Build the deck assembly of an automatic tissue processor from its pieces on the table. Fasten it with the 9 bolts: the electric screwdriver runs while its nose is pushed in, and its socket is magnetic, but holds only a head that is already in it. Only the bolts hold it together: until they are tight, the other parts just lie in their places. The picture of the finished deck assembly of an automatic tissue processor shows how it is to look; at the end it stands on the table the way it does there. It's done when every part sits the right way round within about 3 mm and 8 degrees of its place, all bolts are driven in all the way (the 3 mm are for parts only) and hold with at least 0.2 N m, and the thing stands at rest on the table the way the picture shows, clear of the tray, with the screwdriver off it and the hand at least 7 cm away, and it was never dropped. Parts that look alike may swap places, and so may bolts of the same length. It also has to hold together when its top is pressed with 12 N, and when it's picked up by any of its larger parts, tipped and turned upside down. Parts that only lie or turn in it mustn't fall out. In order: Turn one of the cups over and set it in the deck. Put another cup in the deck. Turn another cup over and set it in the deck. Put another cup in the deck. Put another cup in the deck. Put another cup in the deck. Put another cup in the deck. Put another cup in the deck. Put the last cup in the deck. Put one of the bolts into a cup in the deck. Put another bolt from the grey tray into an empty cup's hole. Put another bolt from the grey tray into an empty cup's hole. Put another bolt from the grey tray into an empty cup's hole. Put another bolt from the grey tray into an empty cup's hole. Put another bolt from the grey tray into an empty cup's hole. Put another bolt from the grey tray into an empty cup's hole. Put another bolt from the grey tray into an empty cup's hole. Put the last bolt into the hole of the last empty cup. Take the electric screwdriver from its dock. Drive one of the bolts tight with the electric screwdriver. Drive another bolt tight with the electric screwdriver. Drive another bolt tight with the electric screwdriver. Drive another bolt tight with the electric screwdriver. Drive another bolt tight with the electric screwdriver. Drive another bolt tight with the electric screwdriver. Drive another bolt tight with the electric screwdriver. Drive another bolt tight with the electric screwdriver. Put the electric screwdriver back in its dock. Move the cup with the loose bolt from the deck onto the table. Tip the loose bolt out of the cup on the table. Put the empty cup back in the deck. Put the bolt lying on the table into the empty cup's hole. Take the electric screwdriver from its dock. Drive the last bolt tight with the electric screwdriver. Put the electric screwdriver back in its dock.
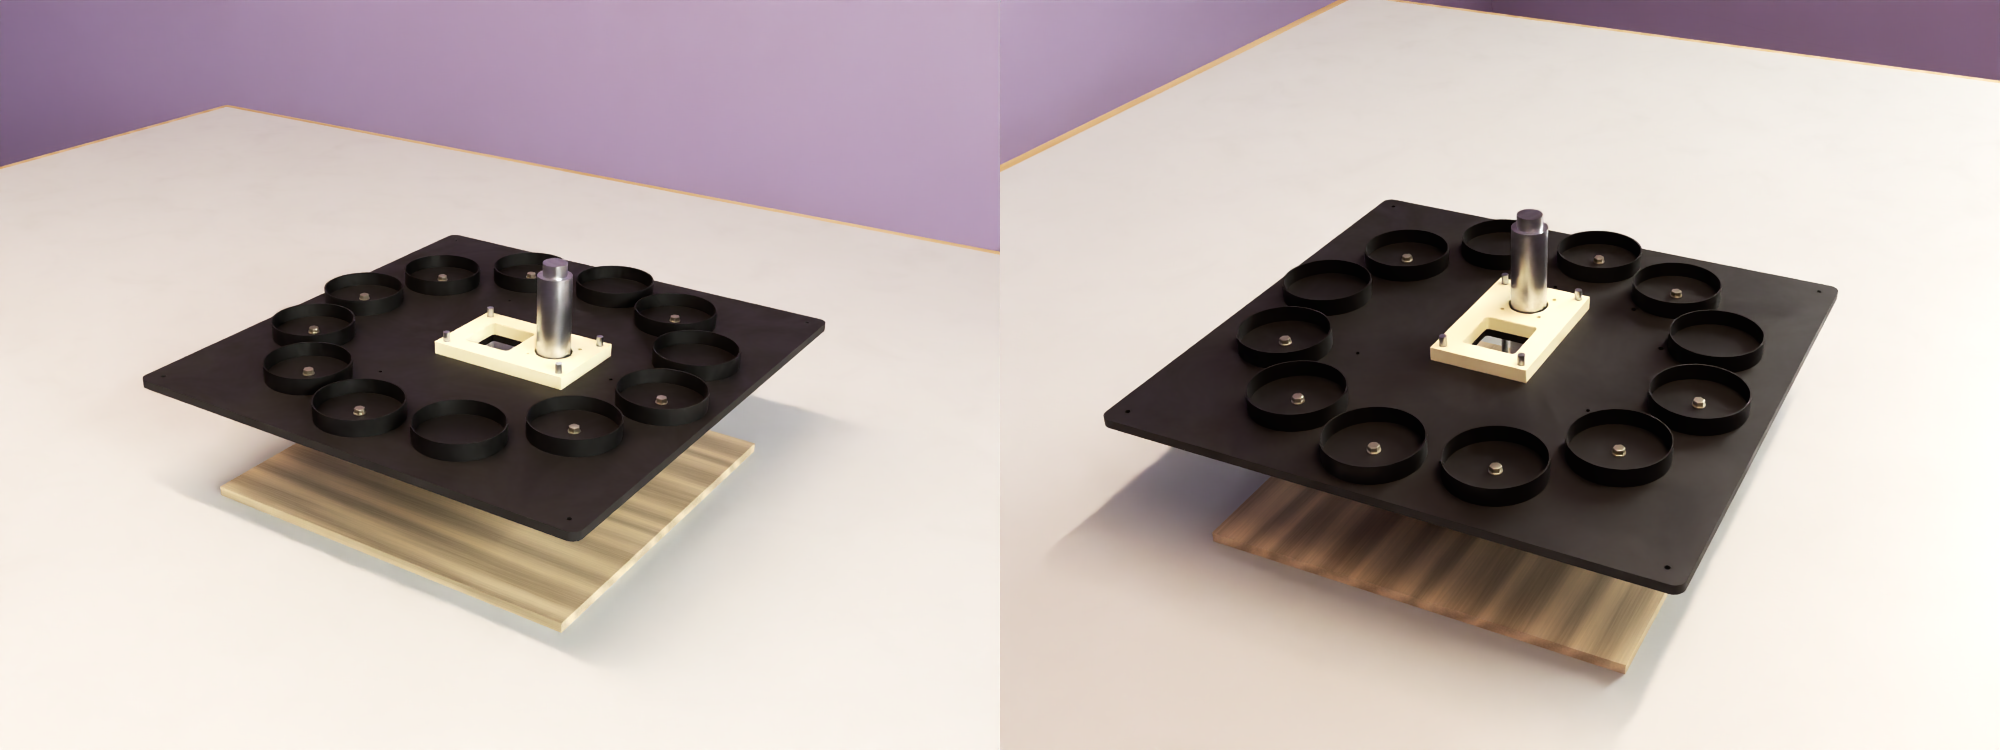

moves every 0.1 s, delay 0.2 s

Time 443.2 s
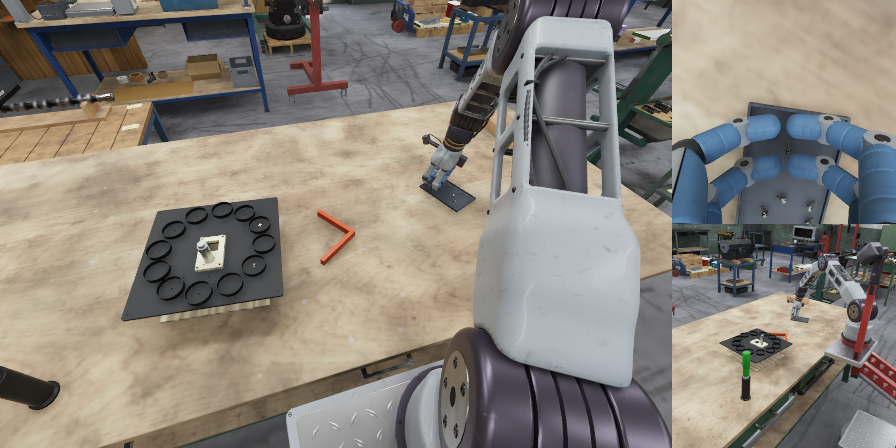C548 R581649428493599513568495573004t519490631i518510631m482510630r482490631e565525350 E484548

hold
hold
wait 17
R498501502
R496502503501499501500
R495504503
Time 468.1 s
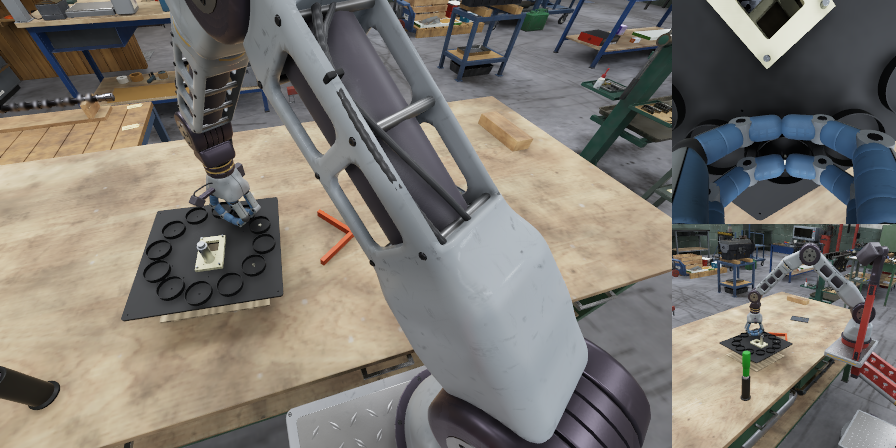C548 R439631373500600501413500550000t519492630i518505630m482508631r482492631e485504320 E484548

hold
hold
Rm500496498r500504498
hold
hold
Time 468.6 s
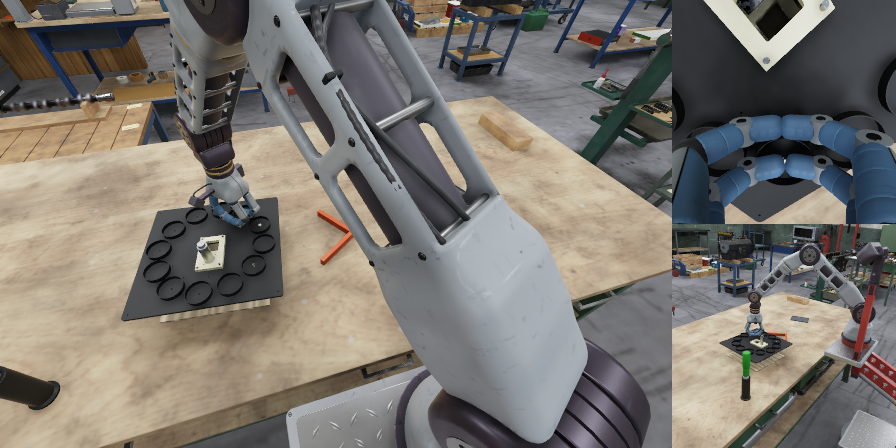C548 R439631373500600501413500550000t519493629i518504629m482508631r482493631e485505320 E484548

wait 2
Ri500501500m500497498r500503498
Rt500498501i500504501m500500499r500500499
Rt500496501i500506501m500502499r500497499
Rm500503500r500496500
hold
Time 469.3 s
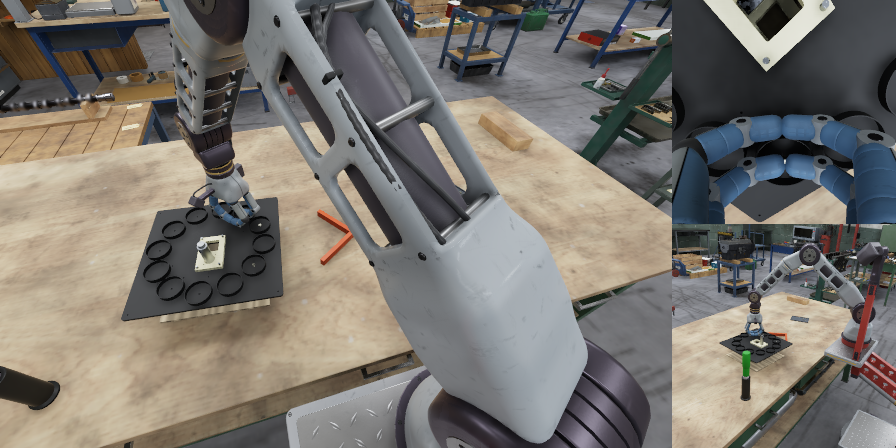C548 R439631373500600501413500550000t519492630i518506630m482508631r482492630e485505320 E484548

hold
R500499500i500501500
R500497500
R500495500
R500494500
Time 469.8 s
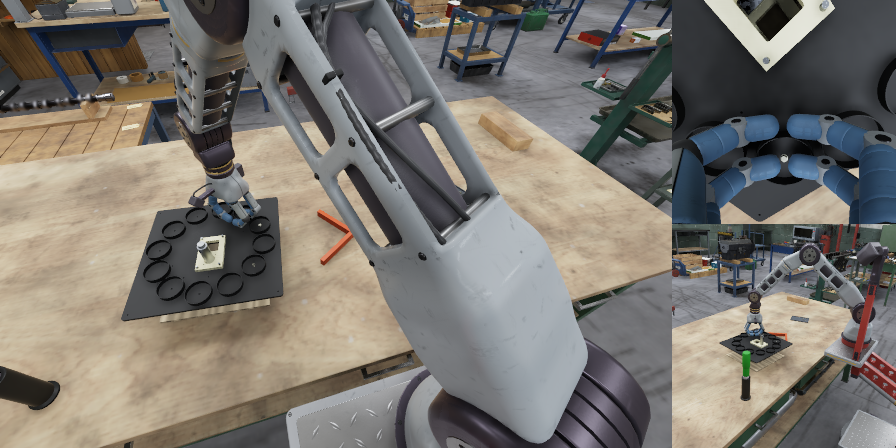C548 R439631373500600501413500550005t519489630i518510630m482511631r482489631e485504320 E484548

R500496500
hold
hold
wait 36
R503496501
R507491502500501500500
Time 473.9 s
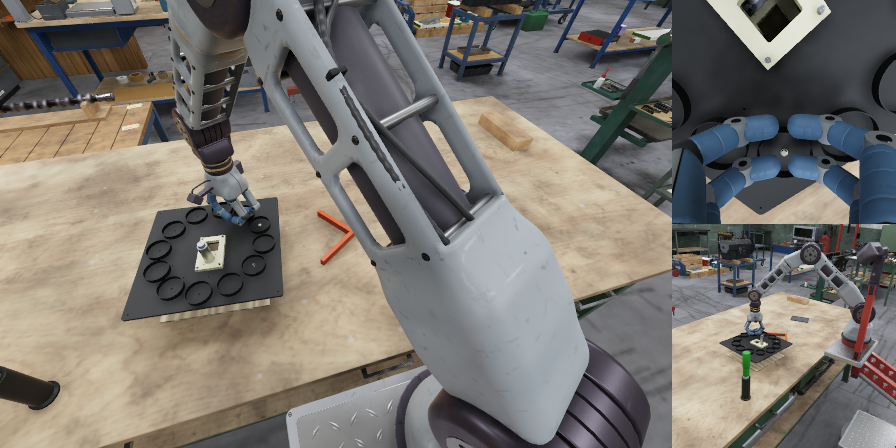C548 R439629373500600501413500550006t519489630i518511630m482511631r482489631e486503319 E484548

R516489504500502500500
R525491507499503500500
R534493510499504500500
R539495512498504500500
R543495513498504500500
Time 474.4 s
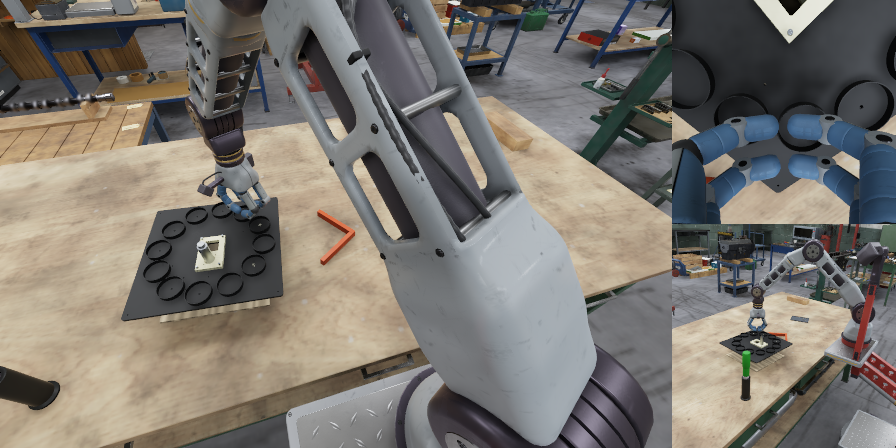C548 R447625375500600500415500553006t519489630i518511630m482511631r482489631e490500319 E484548

R547497513498505499500
R548496513499506499500
R549497513499505500500
R549498513498505500500
R548499514498506499500
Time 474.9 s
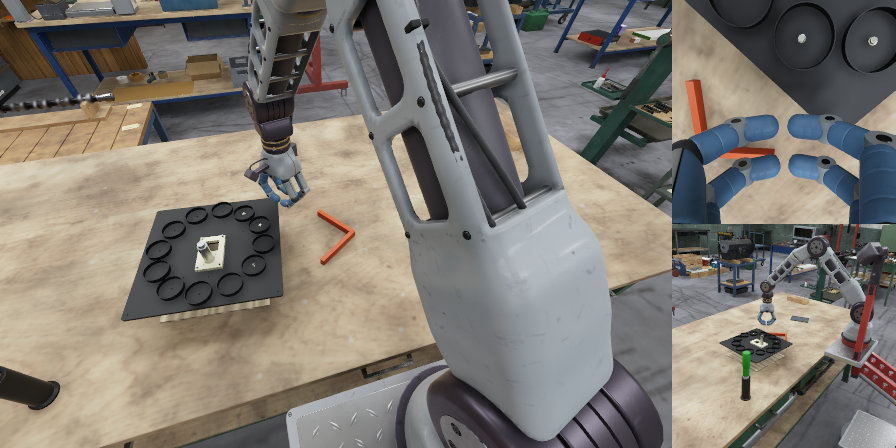C548 R472623381500600497420501561006t519489630i518511630m482511631r482489631e503495322 E484548

R547499514498506499500
R547499514498505500500r500501500
R548499513498505500500
R548499513499505500500
R548500514499505500500t500501500
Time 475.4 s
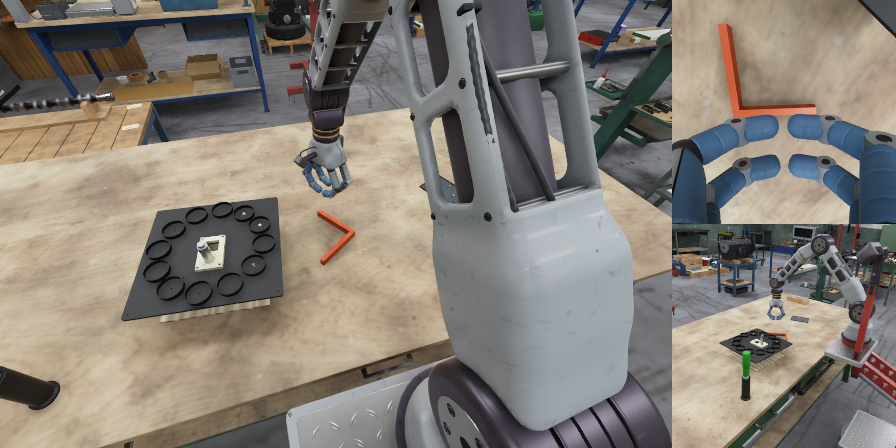C548 R497622388499600494427504568006t519489630i518511630m482511631r482489631e517494326 E484548

R548502514498505500500
R548503514498506499500
R547503514499506499500
R547505514499505500500
R547507513498505500500
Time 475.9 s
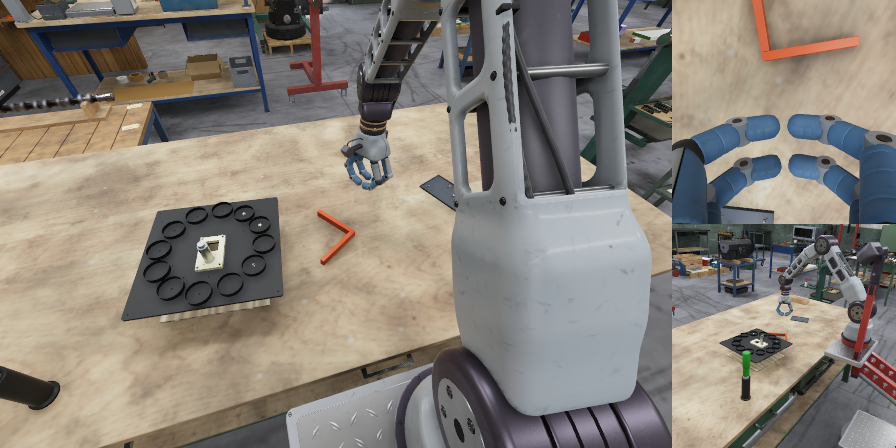C548 R523622395498600491434505575005t519490630i518511630m482511631r482490630e530495331 E484548

R547510513498505500500
R546512514499505500500
R546514514499505500500
R546516513499505500500m500499500
R546519512499505500500i500499500
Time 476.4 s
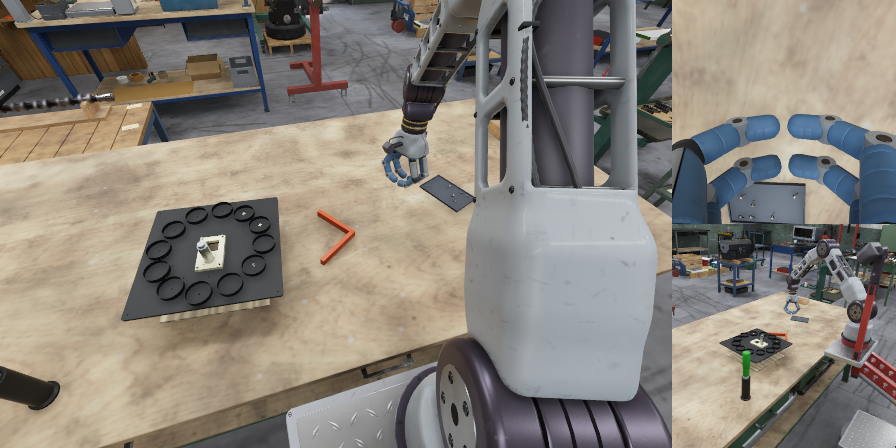C548 R548627402496599488441507580005t519490630i518511630m482511631r482490630e544502338 E484548

R544522512499505500500
R542524512499504500500
R541526512499504500500
R541526512499505500500
R540526512499505500500
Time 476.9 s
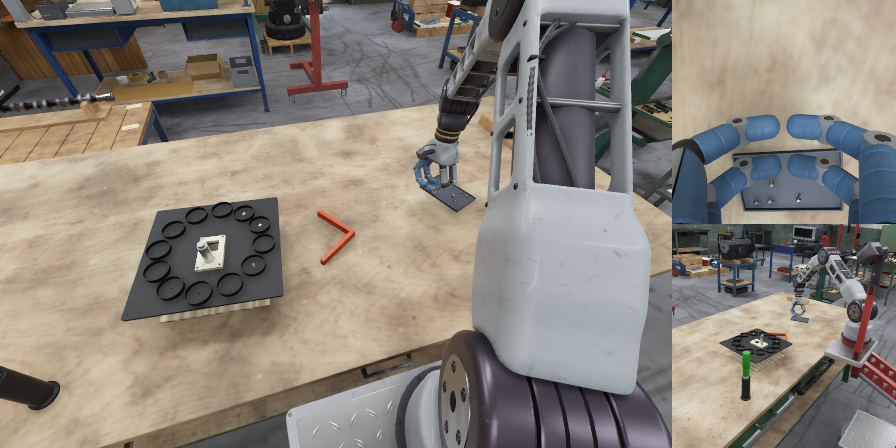C548 R572638408494599486448509585004t519490630i518510630m482510631r482490630e558514345 E484548

R534522510499504500500
R524516507
R514508504500501500500
hold
hold
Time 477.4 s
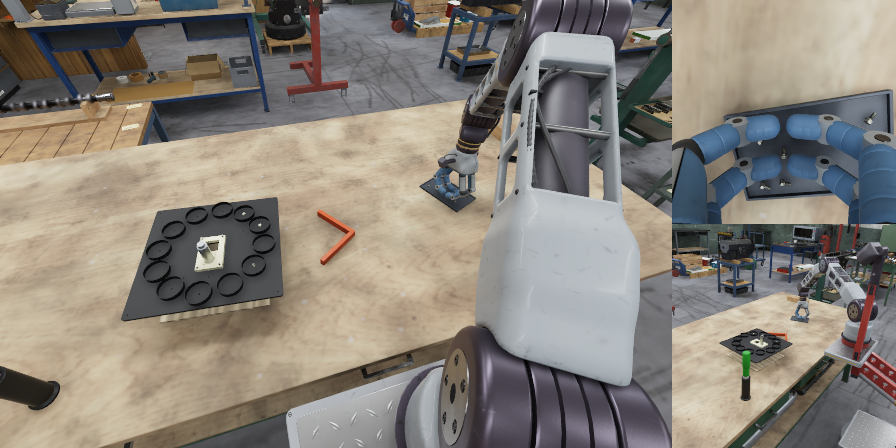C548 R589649412493599485454510588004t519490630i518510630m482510631r482490630e570529351 E484548

hold
hold
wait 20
R498501498500499500500
R495502496501497499500
R495504496501496499500
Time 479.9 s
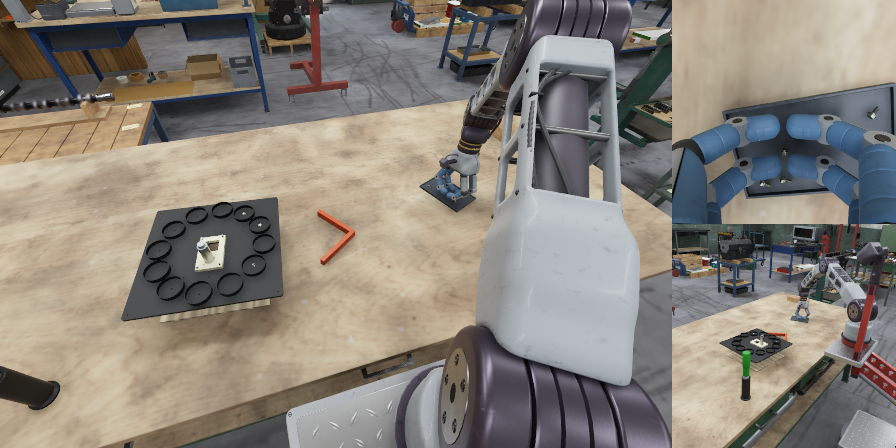C548 R590650413493599485454510588004t519490630i518510630m482510631r482490630e570531351 E484548

R497505498
R499506499
R499504499
hold
R500501500m500499500
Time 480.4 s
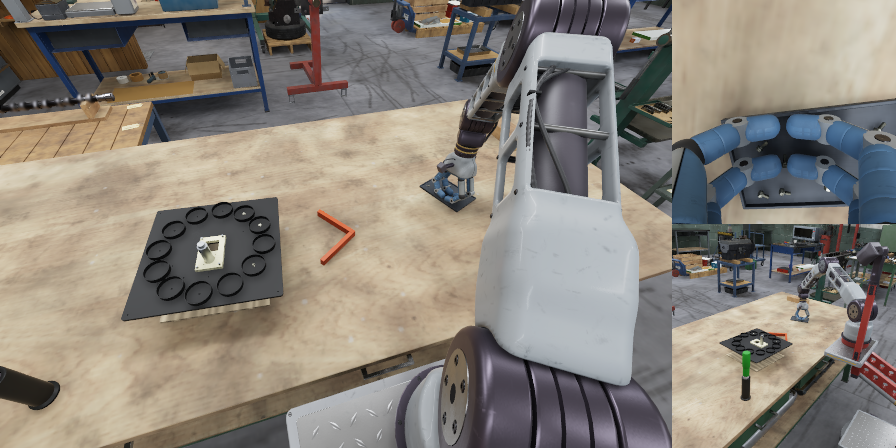C548 R588652411494599485451510586004t519490630i518510630m482510631r482490630e569530351 E484548

Rt500504500i500496500m500496500r500504500
Rt500505500i500495500m500495500r500505500
Rm500495500r500505500
Rt500500499i500499499m500498499r500502499
Rt500502499i500496498m500496498r500504498
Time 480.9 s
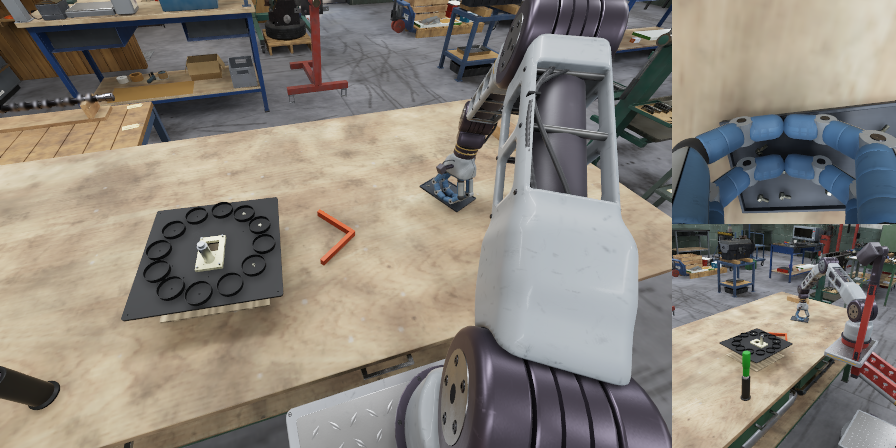C548 R588653411494599485451510586000t519493631i518507631m482507631r482493631e569530351 E484548

hold
Rt500502499
hold
hold
hold
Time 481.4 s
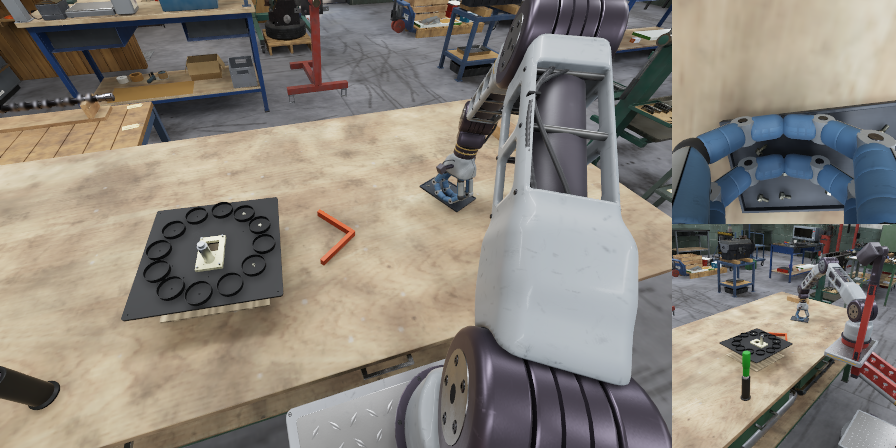C548 R588653411494599485451510586000t519493630i518506630m482506631r482493631e569530351 E484548

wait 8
R500499500
R498495498501497500500
R495490495501493501500
R490489488503484502500
R485491481504475503500
R482492477504469503500
R481494477504468504500
